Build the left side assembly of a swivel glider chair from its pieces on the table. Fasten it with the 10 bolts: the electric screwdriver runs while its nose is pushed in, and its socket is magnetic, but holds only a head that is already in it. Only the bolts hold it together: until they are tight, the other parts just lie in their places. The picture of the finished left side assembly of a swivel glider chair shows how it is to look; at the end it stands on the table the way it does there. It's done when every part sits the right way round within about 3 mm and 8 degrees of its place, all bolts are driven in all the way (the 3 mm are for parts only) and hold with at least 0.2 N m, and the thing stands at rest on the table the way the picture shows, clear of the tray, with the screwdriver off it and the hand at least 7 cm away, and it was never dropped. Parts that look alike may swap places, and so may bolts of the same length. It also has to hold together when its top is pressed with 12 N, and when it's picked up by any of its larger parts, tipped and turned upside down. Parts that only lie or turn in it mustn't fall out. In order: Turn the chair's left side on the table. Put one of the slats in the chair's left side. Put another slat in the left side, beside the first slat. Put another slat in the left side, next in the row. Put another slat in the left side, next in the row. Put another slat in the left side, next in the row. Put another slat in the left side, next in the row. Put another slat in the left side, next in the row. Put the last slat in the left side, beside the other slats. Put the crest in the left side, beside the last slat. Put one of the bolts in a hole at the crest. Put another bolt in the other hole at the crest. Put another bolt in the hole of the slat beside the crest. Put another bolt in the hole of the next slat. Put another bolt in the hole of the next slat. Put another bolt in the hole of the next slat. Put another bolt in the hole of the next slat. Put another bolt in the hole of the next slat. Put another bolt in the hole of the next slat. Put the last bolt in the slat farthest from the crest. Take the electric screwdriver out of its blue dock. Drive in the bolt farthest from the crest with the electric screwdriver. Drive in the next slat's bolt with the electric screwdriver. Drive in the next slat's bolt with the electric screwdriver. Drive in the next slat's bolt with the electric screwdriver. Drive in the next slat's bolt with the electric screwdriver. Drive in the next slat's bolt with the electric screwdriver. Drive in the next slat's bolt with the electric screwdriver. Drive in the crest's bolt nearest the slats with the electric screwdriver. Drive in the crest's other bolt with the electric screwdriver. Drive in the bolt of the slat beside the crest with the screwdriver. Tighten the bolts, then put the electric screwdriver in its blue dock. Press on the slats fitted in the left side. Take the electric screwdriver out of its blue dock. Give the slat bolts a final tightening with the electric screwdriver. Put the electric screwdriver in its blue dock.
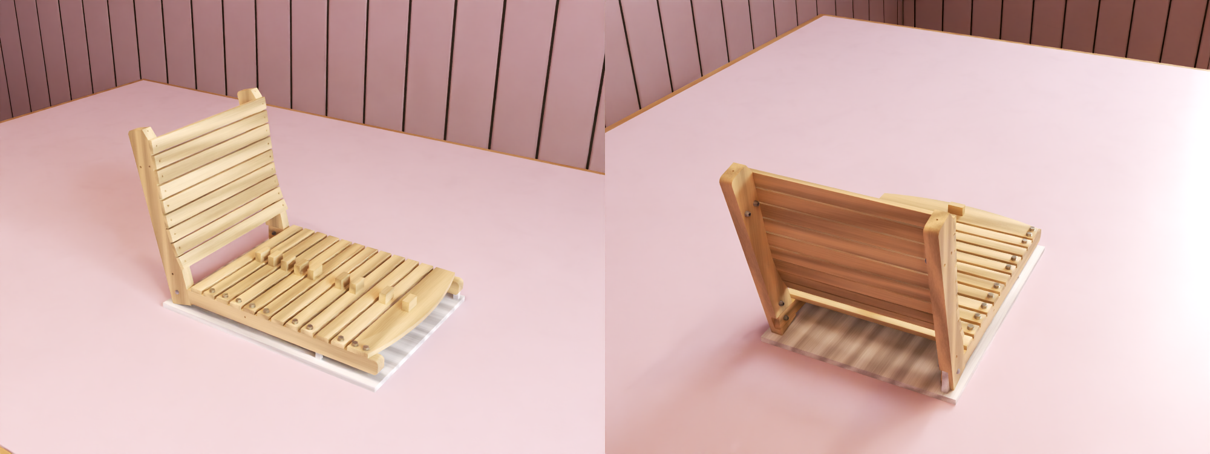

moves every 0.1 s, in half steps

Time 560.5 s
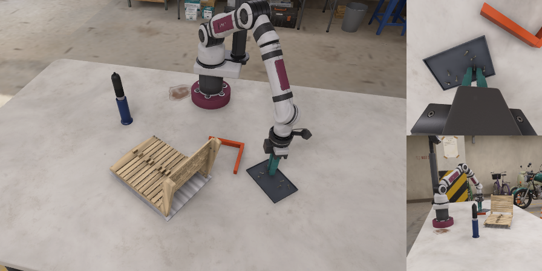C545 R559695394499600500493500600010

hold
R500500500500500500497
hold
hold
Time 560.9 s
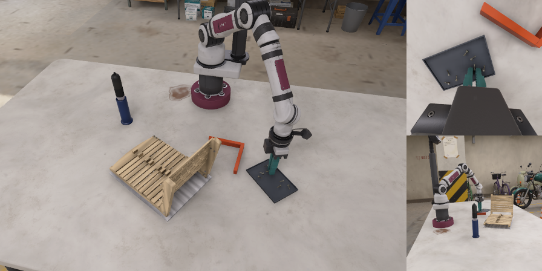C545 R559695394499600500493500600007

R500500500500500500497
hold
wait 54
R498492501502498499500
R494482502504494500500
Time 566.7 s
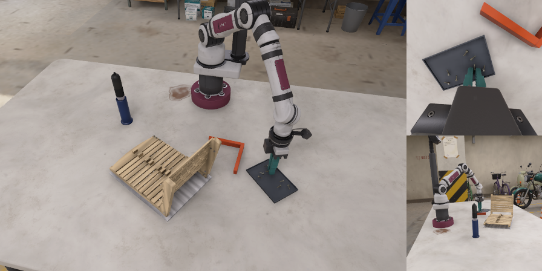C545 R559695394499600501493499600006

R486470508510484503500
R473464515516472507500
R457464521523458510500
R443470524528450513500
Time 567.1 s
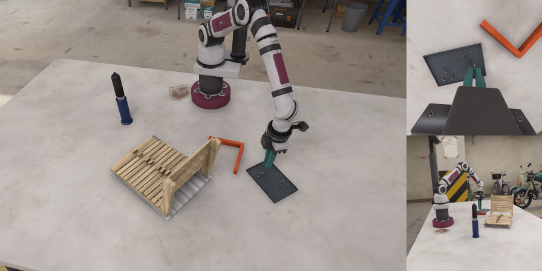C545 R554688397495599510475489596006

R434478528533446513500
R428484530535444512500
R427486532537444512500
R424488531537444513500
